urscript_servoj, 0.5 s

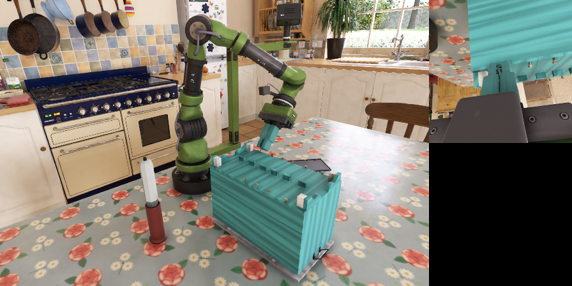R joints 3 9 52 119 -67 106 -67, 246 96 199, 6 -63 -77, 100 9 1, 6. Camera 718 -415 500, -75 53 -39, 59 80 -5
servoj([0.0499, 0.1594, 0.8999, 2.0726, -1.1780, 1.8525, -1.1707])
rq_move(239)

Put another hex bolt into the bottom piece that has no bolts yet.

servoj([0.0520, 0.1621, 0.8987, 2.0821, -1.1748, 1.8391, -1.1599])
rq_move(254)
